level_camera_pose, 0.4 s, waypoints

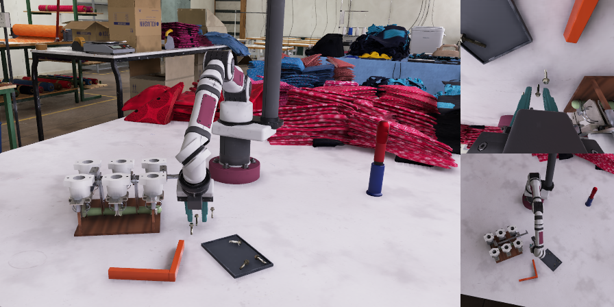R -69 467 956, 0 83 55, -100 0 -1, 24. Camera 495, 1 30 95, 100 -3 0
R483617489500583555400500499024

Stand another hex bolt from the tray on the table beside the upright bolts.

R483616489500583555400500499024
